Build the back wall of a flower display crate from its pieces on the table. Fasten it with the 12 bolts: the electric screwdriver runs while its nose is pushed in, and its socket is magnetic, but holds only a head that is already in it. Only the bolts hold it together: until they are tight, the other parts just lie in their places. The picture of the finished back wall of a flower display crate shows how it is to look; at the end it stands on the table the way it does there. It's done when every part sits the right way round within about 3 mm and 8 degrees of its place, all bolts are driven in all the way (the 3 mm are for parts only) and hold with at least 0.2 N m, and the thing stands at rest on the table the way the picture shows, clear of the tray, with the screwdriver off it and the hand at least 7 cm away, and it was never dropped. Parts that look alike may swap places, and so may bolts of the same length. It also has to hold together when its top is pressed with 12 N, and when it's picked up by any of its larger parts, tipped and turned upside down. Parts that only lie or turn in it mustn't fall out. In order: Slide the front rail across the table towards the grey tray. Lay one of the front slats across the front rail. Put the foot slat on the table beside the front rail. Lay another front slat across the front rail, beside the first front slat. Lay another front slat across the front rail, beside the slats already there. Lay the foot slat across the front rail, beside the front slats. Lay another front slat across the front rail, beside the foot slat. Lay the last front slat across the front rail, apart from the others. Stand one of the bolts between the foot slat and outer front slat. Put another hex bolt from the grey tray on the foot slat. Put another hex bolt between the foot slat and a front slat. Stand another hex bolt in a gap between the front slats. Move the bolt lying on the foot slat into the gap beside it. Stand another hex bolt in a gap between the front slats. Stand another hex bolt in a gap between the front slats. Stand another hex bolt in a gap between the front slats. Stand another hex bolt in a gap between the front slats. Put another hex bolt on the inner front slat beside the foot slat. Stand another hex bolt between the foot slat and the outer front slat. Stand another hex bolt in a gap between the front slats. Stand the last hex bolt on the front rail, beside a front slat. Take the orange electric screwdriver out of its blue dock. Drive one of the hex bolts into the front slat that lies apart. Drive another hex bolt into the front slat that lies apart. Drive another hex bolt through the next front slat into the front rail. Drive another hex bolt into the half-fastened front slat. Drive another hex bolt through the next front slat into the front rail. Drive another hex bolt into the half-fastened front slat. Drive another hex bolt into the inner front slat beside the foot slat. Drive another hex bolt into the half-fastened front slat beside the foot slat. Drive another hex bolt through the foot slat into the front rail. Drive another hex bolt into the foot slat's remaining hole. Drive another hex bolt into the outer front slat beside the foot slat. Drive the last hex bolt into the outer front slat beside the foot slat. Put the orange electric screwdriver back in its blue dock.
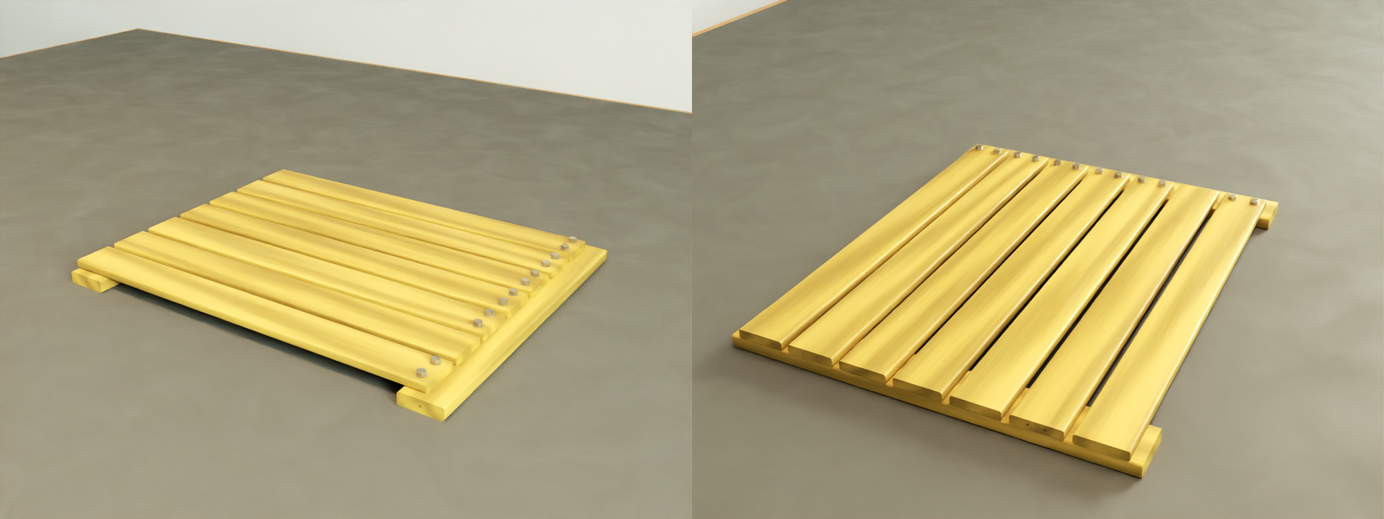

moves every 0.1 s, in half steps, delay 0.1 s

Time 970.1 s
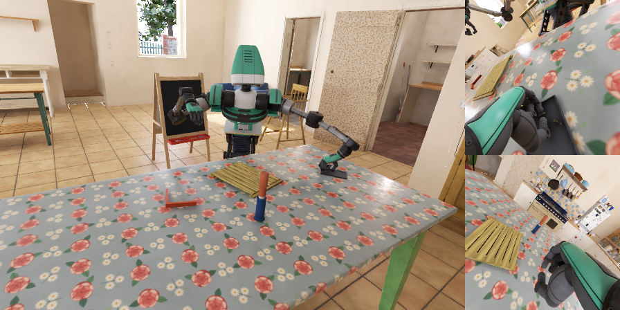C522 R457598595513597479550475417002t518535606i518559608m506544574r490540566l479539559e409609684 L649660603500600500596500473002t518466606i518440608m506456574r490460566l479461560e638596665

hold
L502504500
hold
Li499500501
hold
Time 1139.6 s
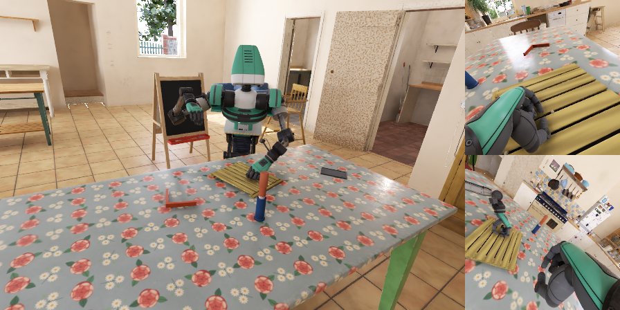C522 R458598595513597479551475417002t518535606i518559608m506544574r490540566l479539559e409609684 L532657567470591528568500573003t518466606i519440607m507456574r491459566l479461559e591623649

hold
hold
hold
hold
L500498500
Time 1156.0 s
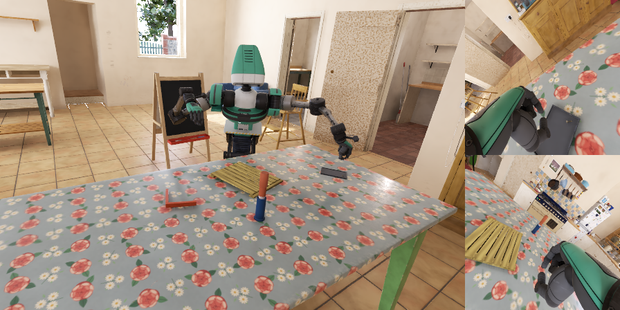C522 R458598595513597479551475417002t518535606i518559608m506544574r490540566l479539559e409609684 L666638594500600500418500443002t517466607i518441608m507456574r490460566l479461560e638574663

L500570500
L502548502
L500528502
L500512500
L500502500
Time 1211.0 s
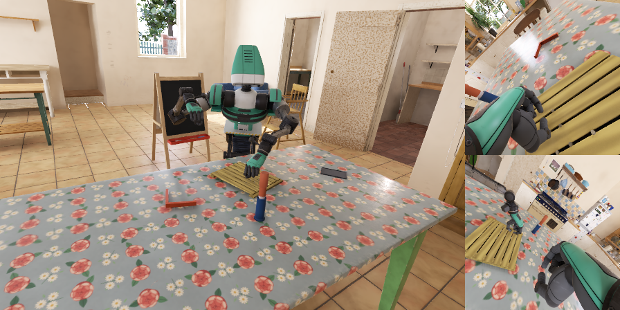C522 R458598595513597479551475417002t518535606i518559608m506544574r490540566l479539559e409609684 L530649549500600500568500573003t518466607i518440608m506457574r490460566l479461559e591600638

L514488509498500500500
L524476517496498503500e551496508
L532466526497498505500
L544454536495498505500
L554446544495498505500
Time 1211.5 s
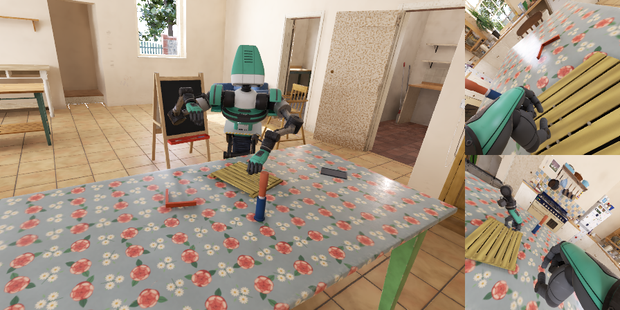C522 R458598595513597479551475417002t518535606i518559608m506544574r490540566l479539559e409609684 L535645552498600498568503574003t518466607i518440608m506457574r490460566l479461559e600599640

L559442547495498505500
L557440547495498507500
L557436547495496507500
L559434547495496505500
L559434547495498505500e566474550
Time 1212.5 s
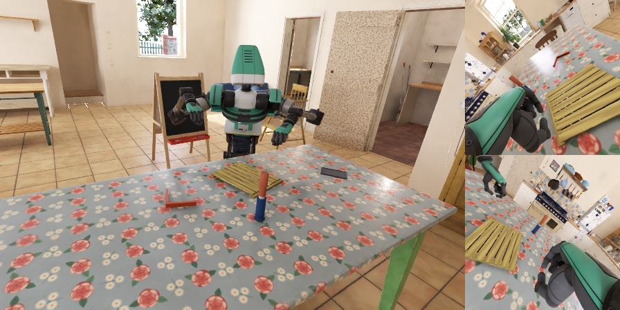C522 R458598595513597479551475417002t518535606i518559608m506544574r490540566l479539559e409609684 L565613577488598484562520576003t518466607i518440608m506457574r490460566l479461559e639591665

L552444542495498505500
L540456535497498505500
L528468525
L517478515498500502500
L509488506
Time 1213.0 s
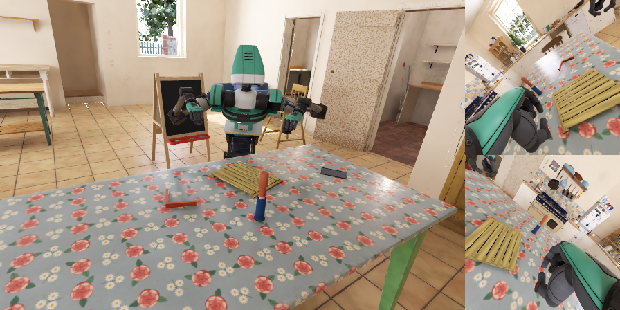C522 R458598595513597479551475417002t518535606i518559608m506544574r490540566l479539559e409609684 L576600587485597480560525576003t518466607i518440608m506457574r490460566l479461559e647585679

hold
hold
hold
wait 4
B500498503
B502493511
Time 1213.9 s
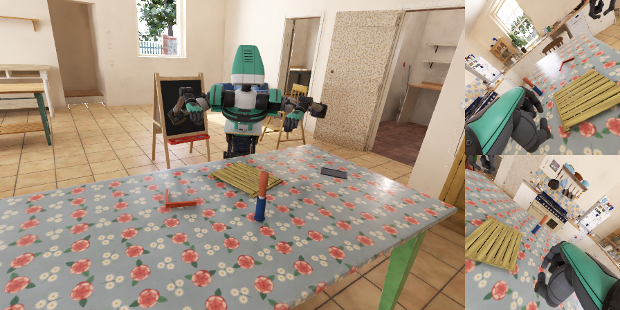C522 R458598595513597479551475417002t518535606i518559608m506544574r490540566l479539559e409609684 L578598588484596479560526576003t518466607i518440608m506457574r490460566l479461559e648584680

B503485521
B505477531
B507471541
B509465551
B510459559
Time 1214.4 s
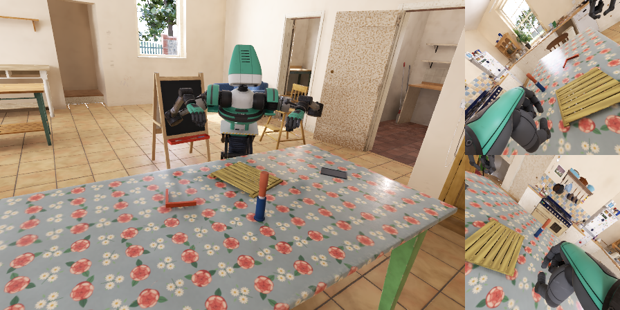C522 R461598588515597480558475422002t518535606i518559608m506544574r490540566l479539559e405609672 L581598592486596478553526581003t518466607i518440608m506457574r490460566l479461559e643584690

B512454566
B514450572
B515447577
B515445579
B515444580
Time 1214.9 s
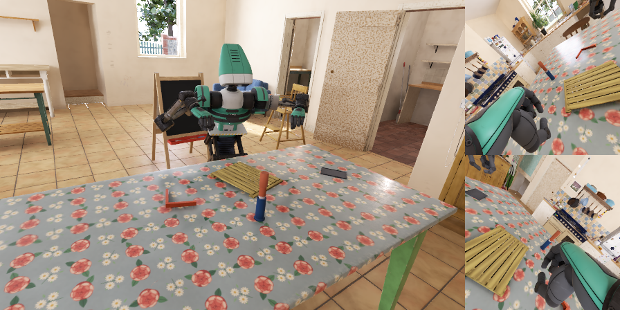C522 R472598571519597484574475437002t518535606i518559608m506544574r490540566l479539559e398609637 L588598602491596475533526590003t518466607i518440608m506457574r490460566l479461559e624584713

B515444581
L500500500 B515445580
B515447576
B514451571
B512455565
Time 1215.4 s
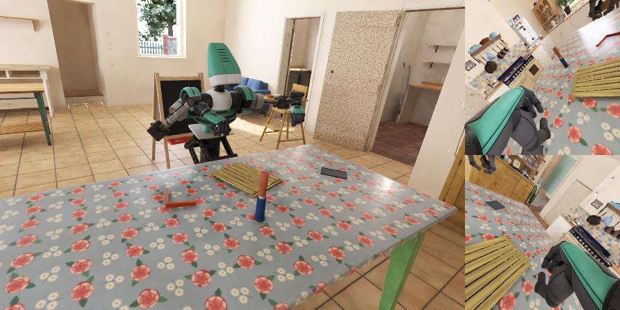C522 R493598552523597491590475464002t518535606i518559608m506544574r490540566l479539559e401609595 L593598618500596474503526596003t518466607i518440608m506457574r490460566l479461559e595584734

B510460558
B508465550
B507471541
B505478531
B503486520
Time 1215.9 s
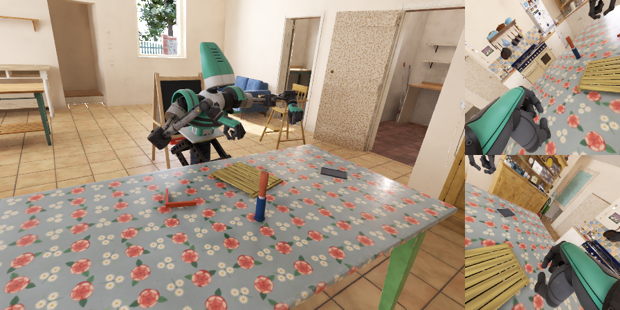C522 R509598544525597496595475483002t518535606i518559608m506544574r490540566l479539559e411609567 L594598629505596474483526595003t518466607i518440608m506457574r490460566l479461559e572584743

B501493510
hold
hold
hold
hold
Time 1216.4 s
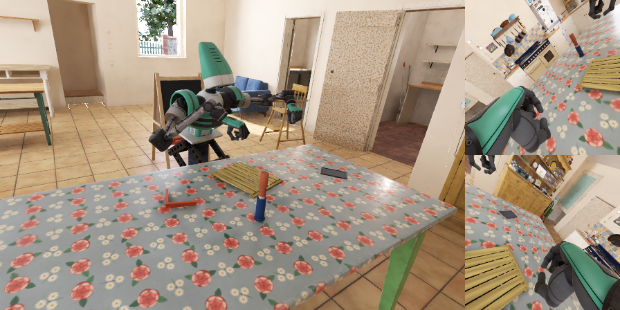C522 R513598543525597497596475487002t518535606i518559608m506544574r490540566l479539559e413609562 L594598632506596474479526594003t518466607i518440608m506457574r490460566l479461559e567584744

hold
hold
hold
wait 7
Rt500497505i499505506m500500504r500500501
Rt500486513i499519515m499504521r500498513l500498506
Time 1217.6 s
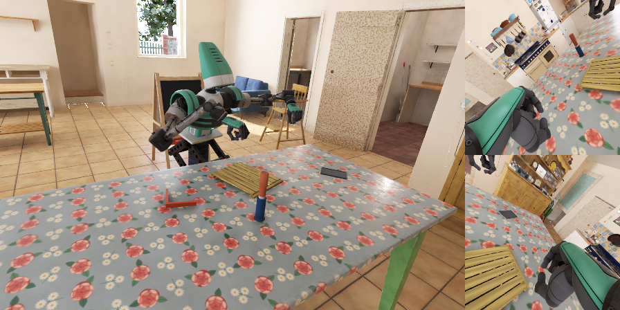C522 R513598543525597497596475487002t518535606i518559608m506544574r490540566l479539559e413609562 L594598631506596474479526594003t518466607i518440608m506457574r490460566l479461559e567584744

Rt500470518i499536516m498526543r498509538l500501527
Rt498461512i502539508m498551544r496546553l497525546
Rt500471504i504526500m499551527r496565540l493555539
Rt498484499i504510499m500533508r499556515l493559516
Rt498493499i502503500m500516500r501522501l497537498
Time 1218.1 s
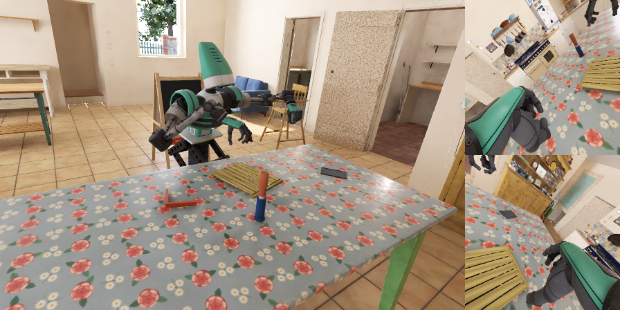C522 R513598543525597497596475487085t517496625i519603625m504588625r487578622l476562607e413609562 L594598631506596474479526594003t518466607i518440608m506457574r490460566l479461559e567584744

Rt498495499m500510500r501509498l499516494
Rl499508496
Rm500503500
hold
hold
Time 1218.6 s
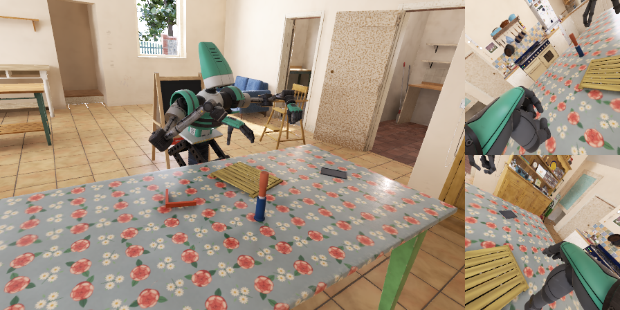C522 R513598543525597497596475487096t515488623i521604625m504606625r487607621l471604602e413609562 L594598631506596474479526594003t518466607i518440608m506457574r490460566l479461559e567584744

R500500500
R501500496496500501500
R504502491491502504500
R509506484485502507500
R514510479480502510500
R521514471474504514500
R524514466468506515500
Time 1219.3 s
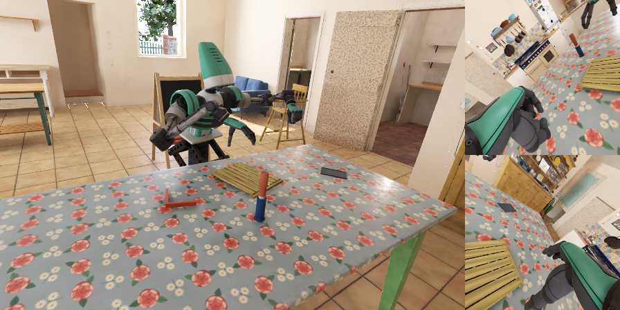C522 R514600539520597487597479488096t515488623i521604625m504606625r487607621l471604602e415608561 L594598631506596474479526594003t518466607i518440608m506457574r490460566l479461559e567584744

R523516464466506515500
R523518464466504515500
R523518464466504515500
R523518463466504515500
R523518464466504513500
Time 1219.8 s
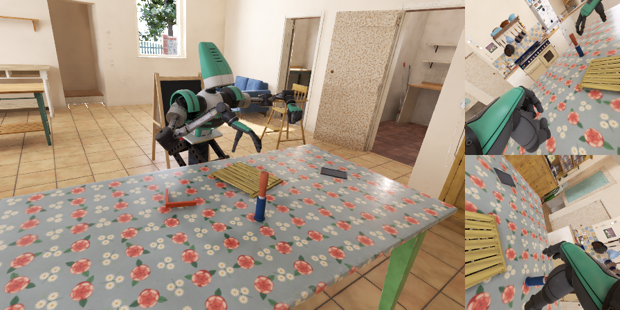C522 R520604529505591458599489488096t515488623i521604625m504606625r487607621l471604602e423606559 L594598631506596475479526594003t518466607i518440608m506457574r490460566l479461559e567584744

R523518464466504513500
R521518465466504515500
R521520465466506515500
R523518464466506515500
R525520462466504515500
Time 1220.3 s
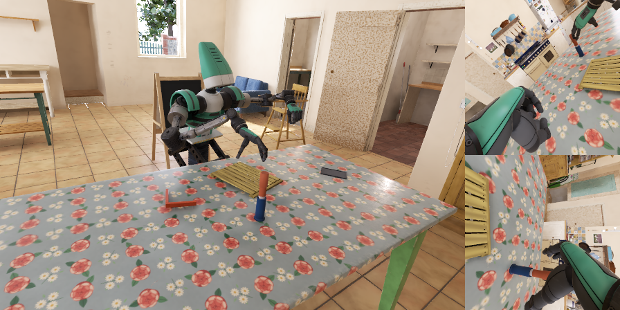C522 R525609518490573433599500486096t515488623i521604625m504606625r487607621l471604602e430606559 L594598631506596475479526594003t518466607i518440608m506457574r490460566l479461559e567584744

R525520462466504515500
R523520463466504515500
R523522463466504515500
R520524461466504515500
R521522463468504515500
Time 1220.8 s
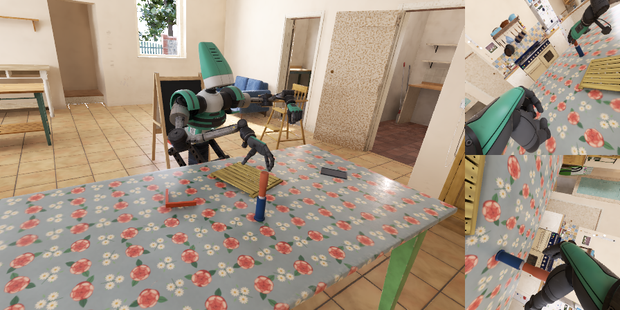C522 R531613507478547415597509480096t515488623i521604625m504606625r487607621l471604602e438607560 L594598631506596475479526594003t518466607i518440608m506457574r490460566l479461559e567584744

R521518465470504514500
R518516470472502512500
R515514476477502509500
R508510482485502507500
R506506489491500504500
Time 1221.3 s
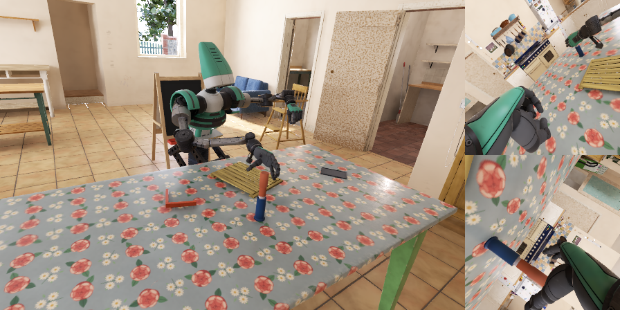C522 R536617498471522407595515474096t515488623i521604625m504606625r487607621l471604602e445609563 L594598631506596475479526594003t518466607i518440608m506457574r490460566l479461559e567584744

hold
hold
hold
hold
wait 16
R499500494
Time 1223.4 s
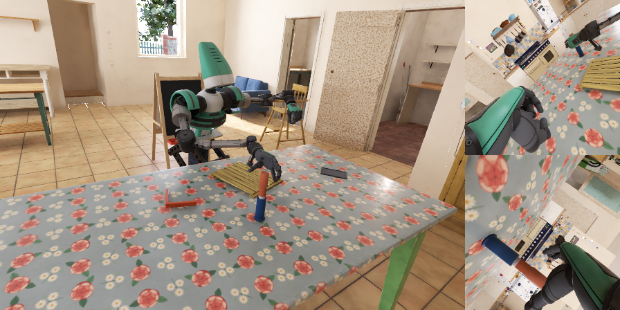C522 R537618496470516406595515472096t515488623i521604625m504606625r487607621l471604602e446609563 L594598631506596474479526594003t518466607i518440608m506457574r490460566l479461559e567584744

R499502484
R499504467
R498506451
R496508442
R489510439
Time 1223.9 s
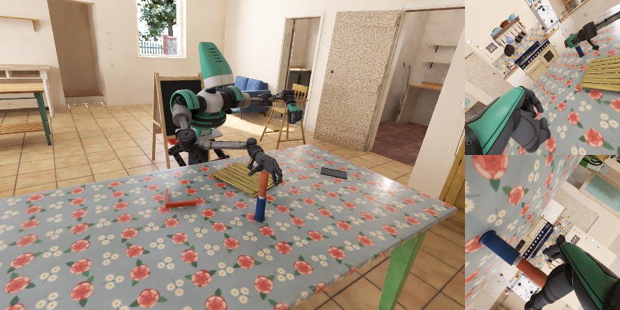C522 R537619488470516406595515472096t515488623i521604625m504606625r487607621l471604602e448608563 L594598631506596474479526594003t518466607i518440608m506457574r490460566l479461559e567584744

R485508440
R484506442
R483506446
R481508449
R484508454
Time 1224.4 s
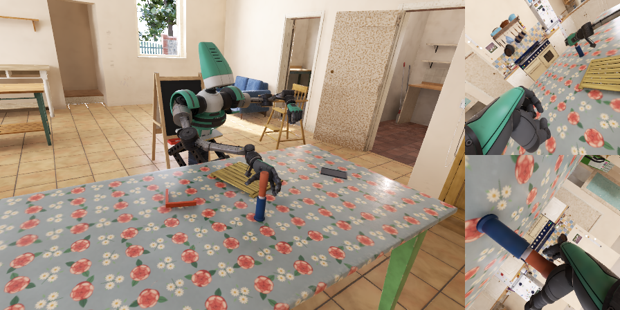C522 R533621472470516406595515472096t515488623i521604625m504606625r487607621l471604602e450606563 L594598631506596474479526594003t518466607i518440608m506457574r490460566l479461559e567584744

R488506464
R491504477
R495504487
R496502493
hold
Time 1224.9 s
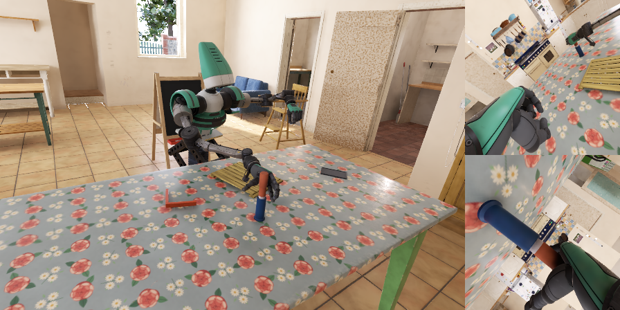C522 R531623465470516406595515472096t515488623i521604625m504606625r487607621l471604602e452604563 L594598632506596474479526594003t518466607i518440608m506457574r490460566l479461559e567584744

hold
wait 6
Rt503511503i502503499m500492500r500499501
Rt509534504i504502499m501464494r500481501l501491504
Rt515567491i506506498m501437465r502439481l504460506
Rt514575473i506505498m501446444r503433450l507435484
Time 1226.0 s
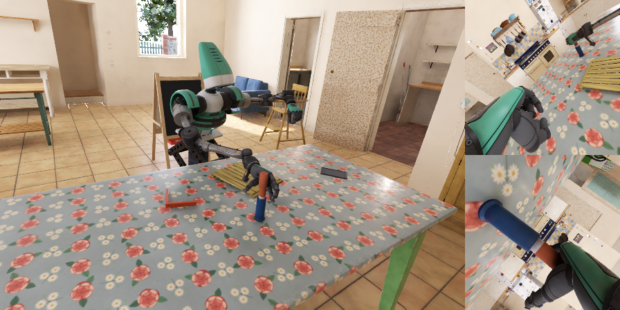C522 R530623465470516406595515472094t517493625i522604625m504601625r487606622l471604602e452604563 L594598631506596474479526594003t518466607i518440608m506457574r490460566l479461559e567584744

Rt509551474i504506497m501473452r501458442l505444453
Rt503525480m500496473r501490458l501474451
R502498502500500500500t501508491i501501499m500501486l500499469
R503498504t500506494i501501499m500502486r500503485l500505485
Rt500504495m500503486r500505484l500506482
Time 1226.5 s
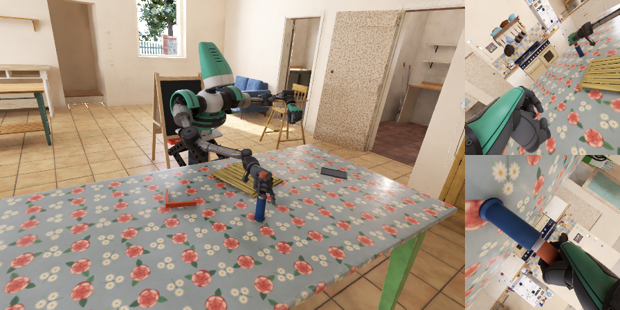C522 R530623464470516406595515472000t533574599i528609622m505538575r490534572l477533570e452604563 L594598631506597475479526594003t518466607i518440608m506457574r490460566l479461559e567584744

Rt500502497m500505487r500506483l501508482
Rt500503496m500506486r500507485l501507482
Rt500503496m500507485r500508482l501509481
R503494505t500504496r499509483l501509480
R503490505m500508484r499509481
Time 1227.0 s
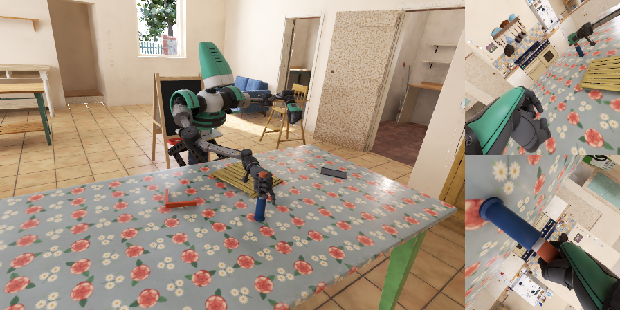C522 R530623464470516406595516472000t533577595i529610621m505537574r491533571l478532569e452604563 L594598631506597475479526594003t518466607i518440608m506457574r490460566l479461559e567584744

R503478505m500508483r499510482l500510481
R505466505r499509480l500510479e496482493
R505456503m500508483r499510481l500510480
R502450500t500502499m500508483r499509480l500510478
R502438500m500508482l500510479
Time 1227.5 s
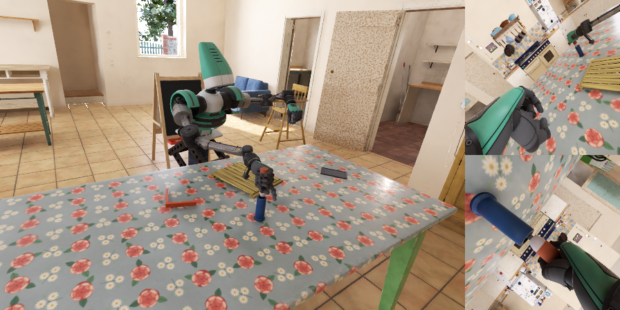C522 R530617464470515406595516472000t533578593i529610621m506536573r491533570l478531568e452602562 L594598631506596475479526594003t518466607i518440608m506457574r490460566l479461559e567585744

R500428500m499508482l500510478
R500422502m499508482r499510480
R503424504m499508481
R503438504r499510479l500511478
R501454504
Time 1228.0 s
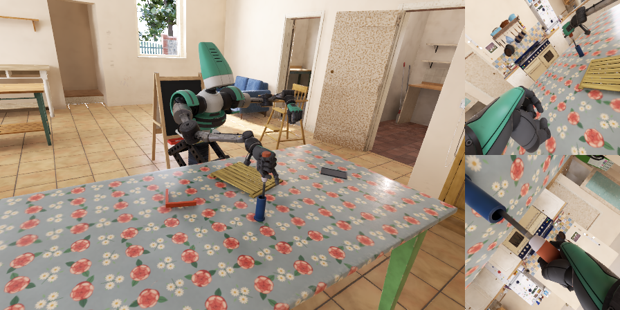C522 R531600464470515406595516472000t533578594i529610621m506535572r491532569l479530568e452595560 L594598631506596475479526594003t518466607i518440608m506457574r490460566l479461559e567584744

R498476502r499510479l500511478
R498488500r499511478l500512477
Rm499509481
Rt499503499r499511478
hold
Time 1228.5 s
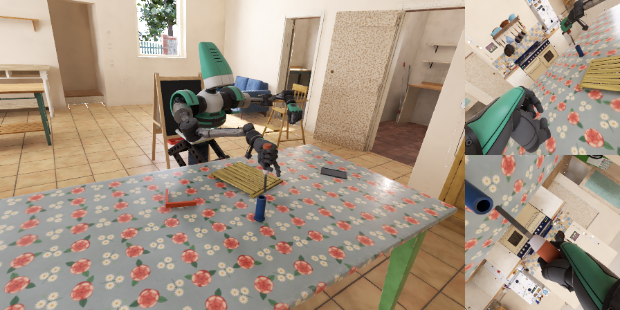C522 R531593464470516406595516472000t533578594i529610621m506534571r491530568l480529567e452593560 L594598631506597475479526594003t518466607i518440608m506457574r490460566l479461559e567585744

Rt499503498
hold
hold
hold
Rt499503497
Rl499512478
Rt499503496
Rr498511478
Rt499503497
Rl499512478
Rm499510482
Rt500503498
Rl498512478
Rt500503498
hold
Rl499512479
hold
hold
hold
Rm498510482r498512479
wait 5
Rt499504497r499512479
hold
Rm499510482
hold
hold
Rm499510483
Rt500504496
hold
Rl498512480
hold
hold
Rl499512480
hold
hold
hold
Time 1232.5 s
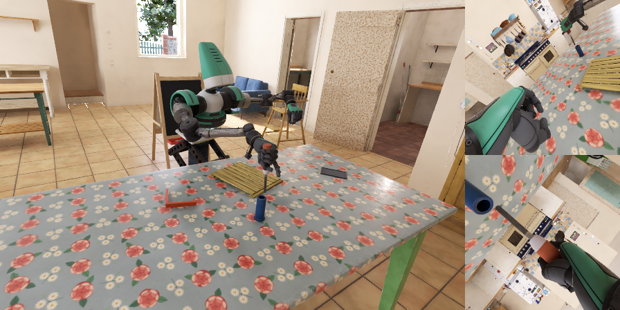C522 R531594464470516406595516472000t533578595i529610621m505534571r491530568l479528566e452593560 L594598631506597475479526594003t518466607i518440608m506457574r490460566l479461559e567585744

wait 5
Rt499504497
hold
hold
Rr498512479
hold
hold
hold
Rl499513480
hold
R499498513500496500500
R496498528500492500500
R492498551500486500500
R493498573498478500500
R494500587498474500500
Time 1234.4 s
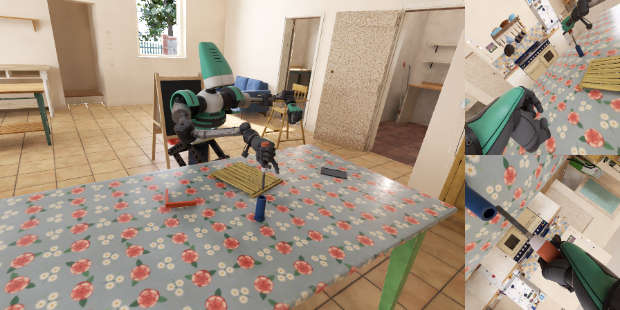C522 R531594472478515404597516480000t533578595i529610621m505534571r491530568l479528566e445595558 L594598631506597475479526594003t518466607i518440608m506457574r490460566l479461559e567585744

R495500591498472500500e425506493
R495502591498472500500
R495506591500472500500m500510483l498512481
R494514589500472502500
R493518585498474502500
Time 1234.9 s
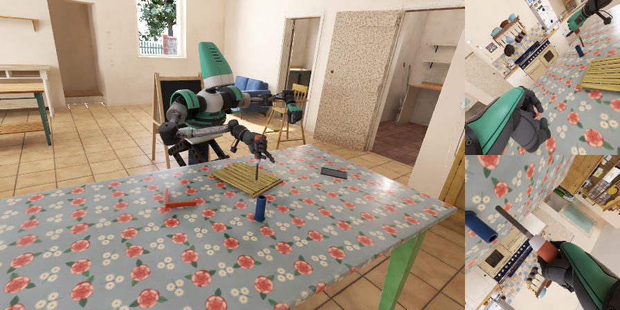C522 R530595496504512401599516506000t533578595i529610621m506534571r491530568l479528566e425598557 L594598631506596474479526594003t518466607i518440608m506457574r490460566l479461559e567584744

R495524583498474500500m499510483
R497526582498474500500
R499526582498474500500
R498528580500474500500
R496530580500472502500
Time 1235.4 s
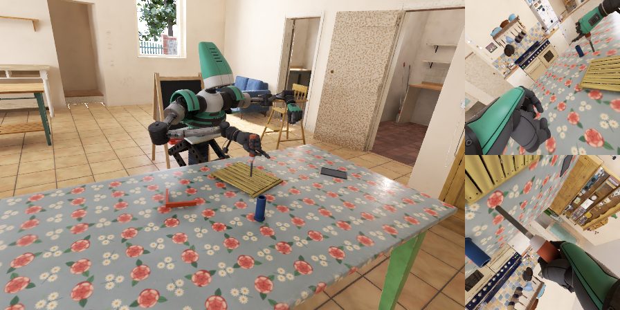C522 R530602518528509404594517529000t533578595i529610621m506534571r491530568l479528566e412599559 L594598631506596474479526594003t518466607i518440608m506457574r490460566l479461559e567584744

R492528579498474502500
R493524565498478500500
R498516547500484500500l499513481
R501508526
hold
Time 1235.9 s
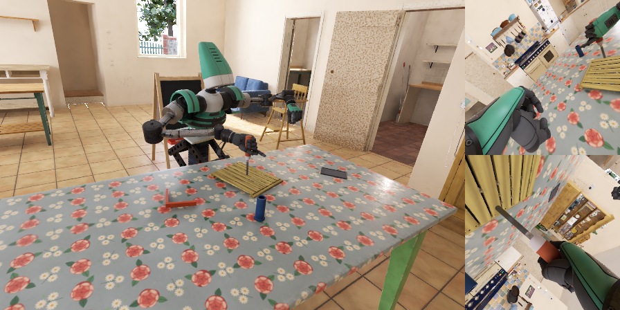C522 R530608535546508411587518546000t533578595i529610621m506534571r491530568l479528566e404599561 L594598631506596474479526594003t518466607i518440608m506457574r490460566l479461559e567584744

R500500502
hold
R498498500
Rr499512479
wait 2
R498500500
R498504502
R498510502t500503496
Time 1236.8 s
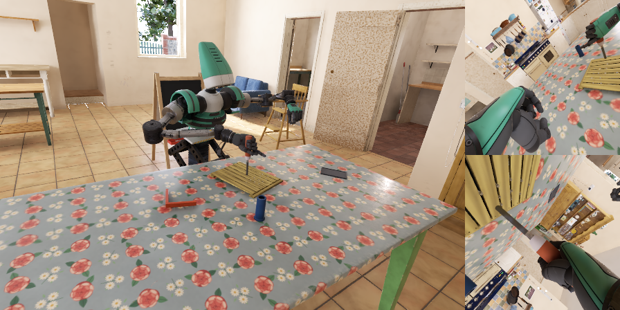C522 R530609536546508411587518546000t533578595i529610621m506534571r491530568l479528566e404599561 L594598631506596475479526594003t518466607i518440608m506457574r490460566l479461559e567584744

R500516502m499510484
R500522500l498512481
R500524502
R498520502r498512480
R498514502t499503498
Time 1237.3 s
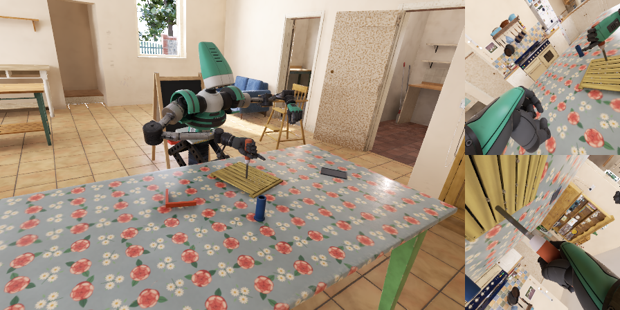C522 R530614536545508411587518546000t533578593i529610621m506534571r491530568l479528566e404601562 L594598631506596475479526594003t518466607i518440608m506457574r490460566l479461559e567584744

R500508500
Rt499503499
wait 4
Rm499510483r499512480
Rt500504496l499513481
hold
hold
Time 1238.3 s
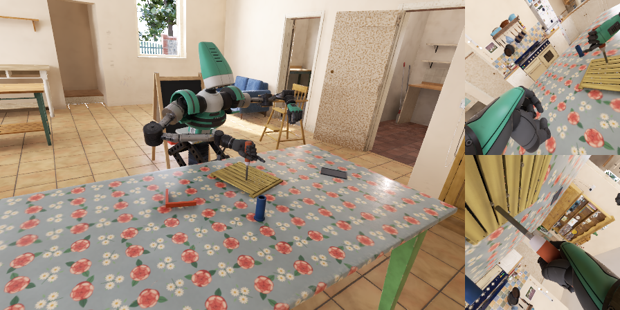C522 R530616536546508411587518546000t533578595i529610621m505534571r491530568l479528566e404602562 L594598631506596475479526594003t518466607i518440608m506457574r490460566l479461559e567584744

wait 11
Rl498512481
hold
hold
hold
hold
hold
Rr498512480
hold
hold
hold
hold
hold
hold
hold
hold
hold
Rl499513481
hold
Rr499512480
hold
hold
hold
hold
hold
hold
Rl498513482
hold
hold
hold
Rl499512481
hold
hold
R500500500
R500504500
R502508500
R502510500r498512480
R500512500m499510482l498512481
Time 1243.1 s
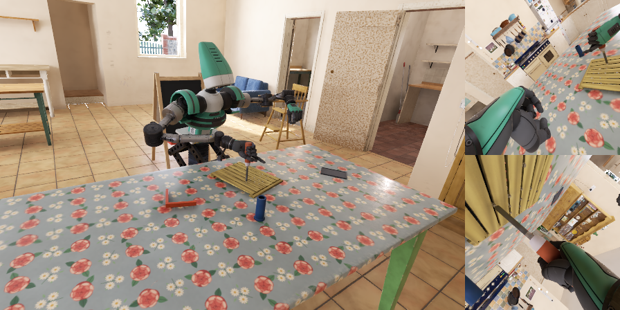C522 R531617536546508411587518546000t533578595i529610621m505534571r491530568l479529566e404603562 L594598631506596475479526594003t518466607i518440608m506457574r490460566l479461559e567584744

R500510500
R500508498
R500512498
R500514498
R502514500
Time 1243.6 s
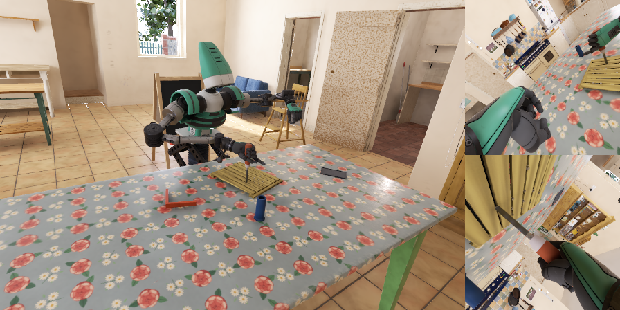C522 R531619536546508411587518546000t533578595i529610621m505534571r491530568l478528566e404604563 L594598632506596474479526594003t518466607i518440608m506457574r490460566l479461559e567584744

R505512503496498503500e505498497
R508508511491498508500r499512480
R511504514488500511500l499512480
R513504514486500511500
R510506510489500508500
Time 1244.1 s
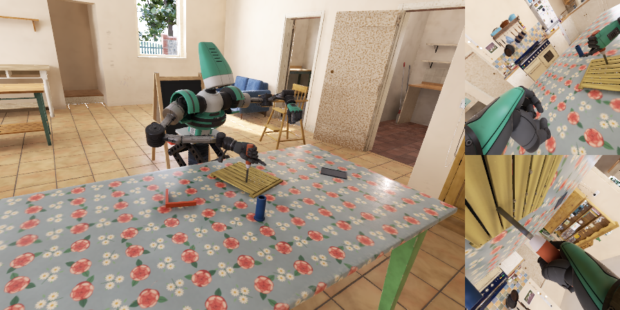C522 R533620538546507411585525546000t533578595i529610621m505534571r491530568l479528566e407604562 L594598632506596474479526594003t518466607i518440608m506457574r490460566l479461559e567584744

hold
hold
R500506498
R500506498498500500500
hold
